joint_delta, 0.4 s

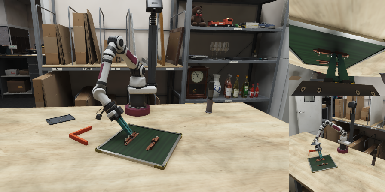R joints 33 50 104 36 59 -161, 385 -76 794, 22 59 -78, -93 36 1, 6. Camera 1264 -126 1212, -96 13 -25, 13 99 2

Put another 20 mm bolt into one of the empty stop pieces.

R500500500500500500515
